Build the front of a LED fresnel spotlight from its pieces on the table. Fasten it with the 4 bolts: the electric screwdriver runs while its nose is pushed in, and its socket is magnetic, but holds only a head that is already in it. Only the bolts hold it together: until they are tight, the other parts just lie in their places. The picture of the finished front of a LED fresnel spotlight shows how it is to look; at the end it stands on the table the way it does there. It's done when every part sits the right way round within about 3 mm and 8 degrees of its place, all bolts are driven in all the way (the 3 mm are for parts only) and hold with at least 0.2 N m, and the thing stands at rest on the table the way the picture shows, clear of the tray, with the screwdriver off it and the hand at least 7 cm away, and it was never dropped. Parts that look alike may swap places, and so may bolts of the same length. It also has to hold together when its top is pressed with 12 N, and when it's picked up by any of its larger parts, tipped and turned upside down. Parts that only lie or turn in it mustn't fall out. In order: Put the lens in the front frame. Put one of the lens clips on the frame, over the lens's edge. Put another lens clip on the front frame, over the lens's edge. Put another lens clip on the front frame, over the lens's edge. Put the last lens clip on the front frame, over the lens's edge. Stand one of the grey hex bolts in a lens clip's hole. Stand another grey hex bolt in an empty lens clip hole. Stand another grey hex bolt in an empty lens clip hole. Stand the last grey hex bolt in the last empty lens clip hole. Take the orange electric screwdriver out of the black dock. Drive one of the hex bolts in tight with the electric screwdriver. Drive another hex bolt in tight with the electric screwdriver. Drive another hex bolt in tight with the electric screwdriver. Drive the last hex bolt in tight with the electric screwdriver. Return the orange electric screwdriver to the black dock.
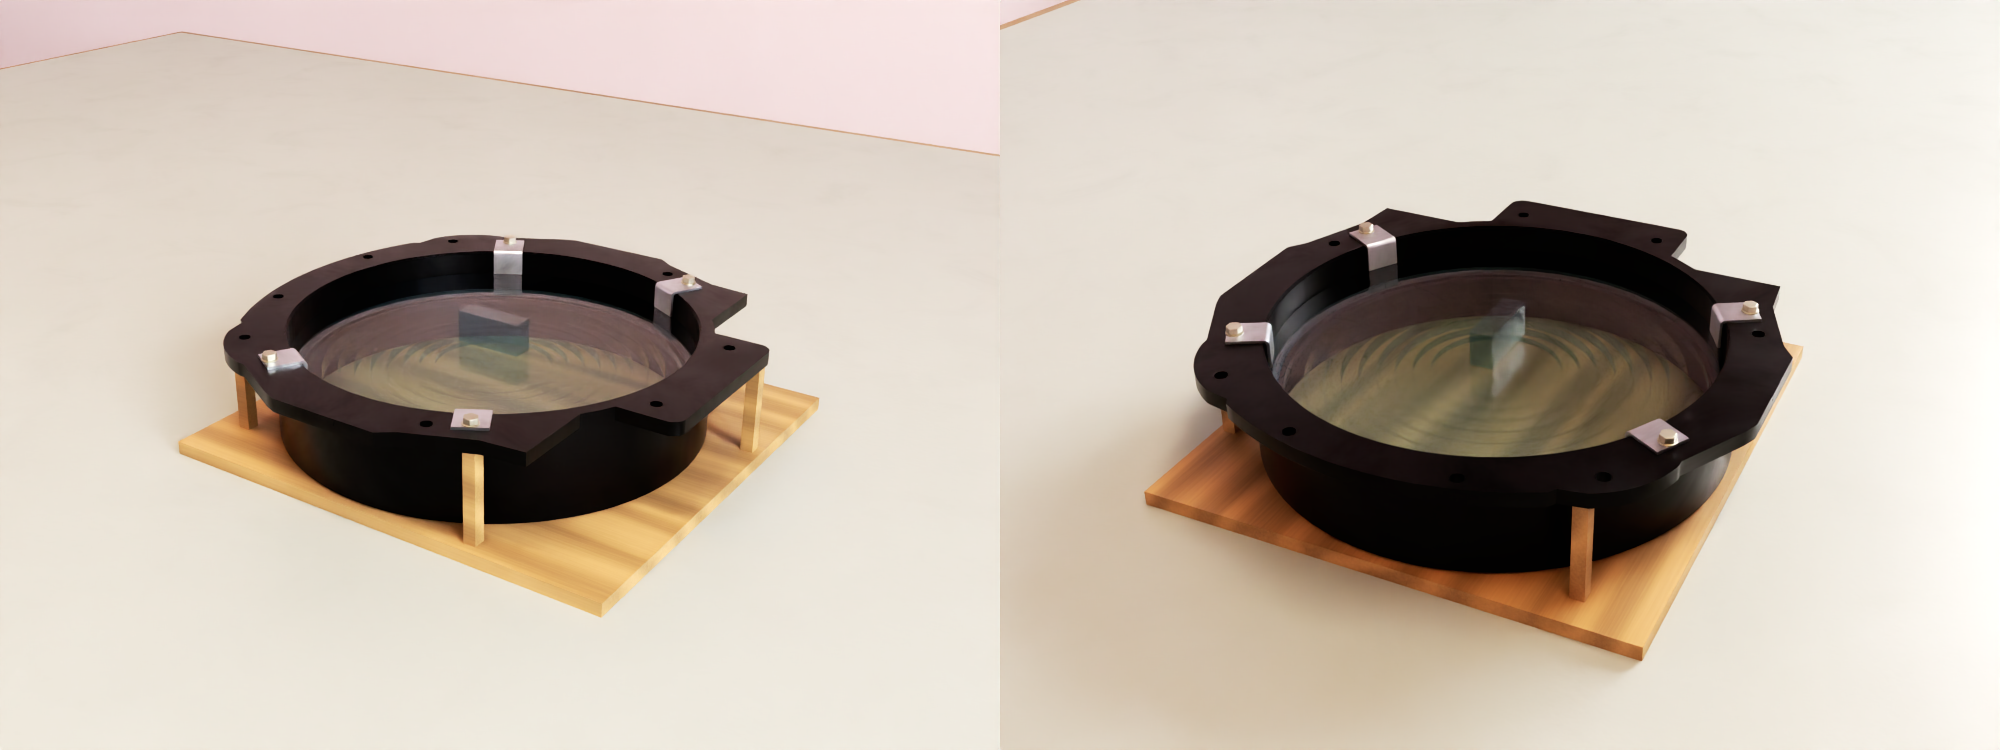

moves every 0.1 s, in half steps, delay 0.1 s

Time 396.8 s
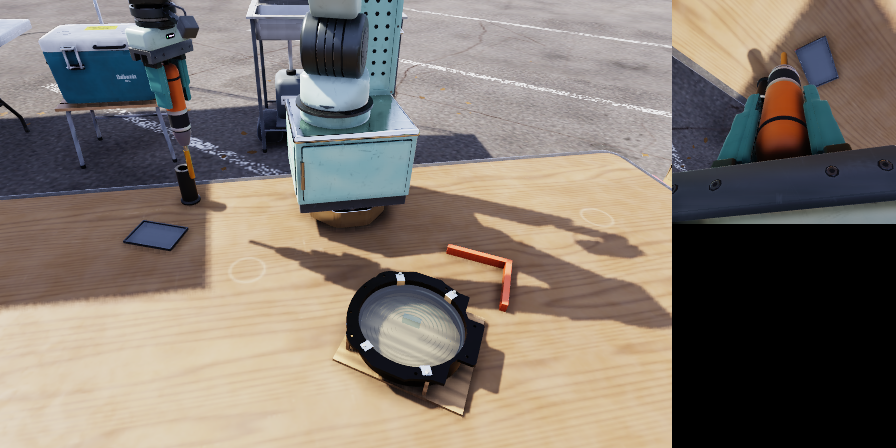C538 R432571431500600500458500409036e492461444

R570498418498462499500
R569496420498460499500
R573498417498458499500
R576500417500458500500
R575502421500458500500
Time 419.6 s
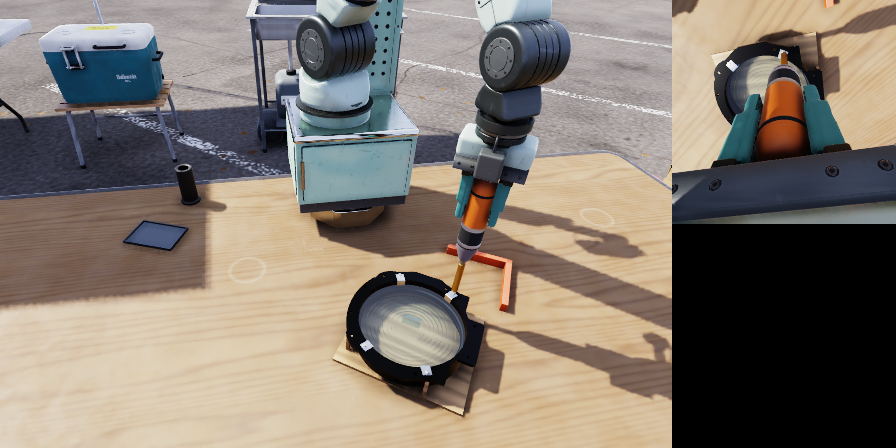C538 R558588373500600500590500456036e533471423

R462460425
R455474414
R454486411
R454492407
R459502410
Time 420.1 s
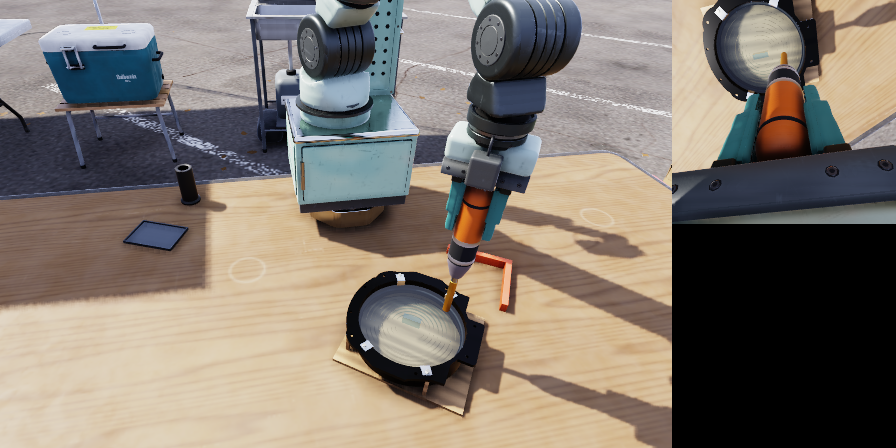C538 R548581353500600500590500456036e529473417

R464510415
R468520427
R476526442
R483528461
R492522482
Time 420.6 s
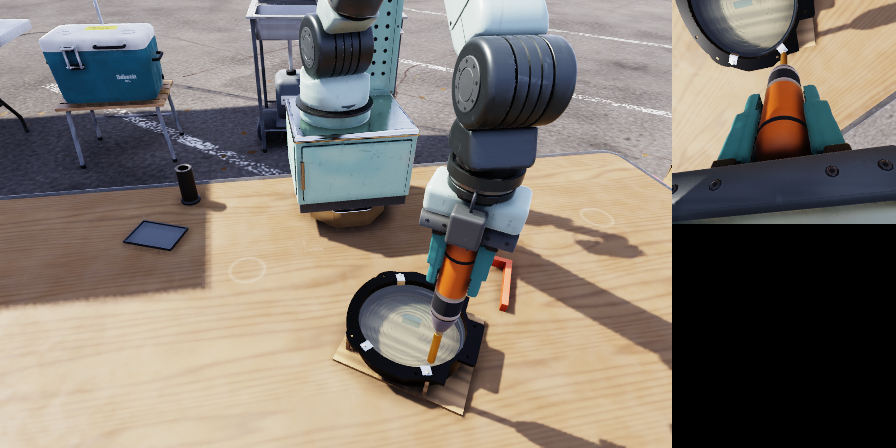C538 R539586334500600500590500456036e527482402

R497514494
hold
R500498500
hold
hold
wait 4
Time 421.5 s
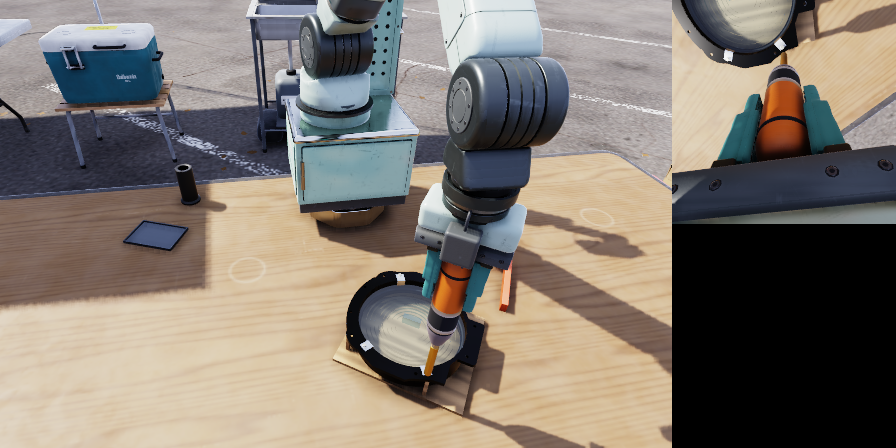C538 R539588332500600500590500456036e528485399

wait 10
R501498503
R503500506
R506502513
R506504513
R504504509
R501504503
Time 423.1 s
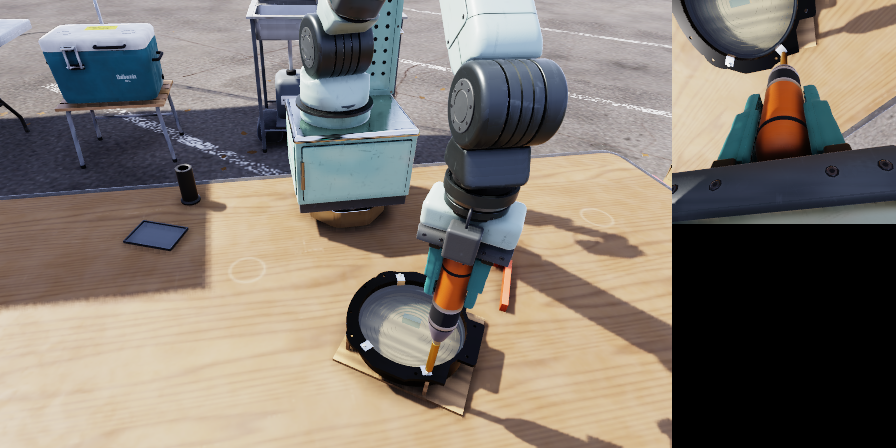C538 R540589335500600500590500456036e528484400

hold
hold
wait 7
R500498500
R500502500
R500506500
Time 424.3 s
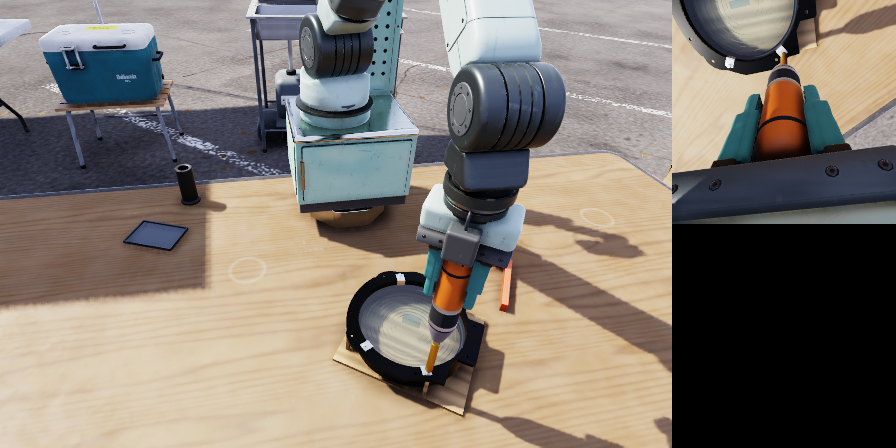C538 R540590335500600500590500456036e528484400

R500510500
R500510500
R500512500
hold
R502508501
